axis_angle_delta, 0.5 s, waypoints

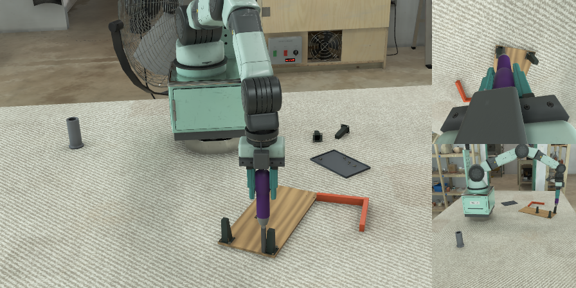R 628 96 165, 0 0 -100, -14 -99 0, 35. Camera 1819 -7 840, -91 0 -42, 3 100 -4

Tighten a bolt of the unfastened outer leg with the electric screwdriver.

position: -2.2 -2.0 0.1; rotation: 0.66 -0.75 0.00 9.5; gripper: 2.5
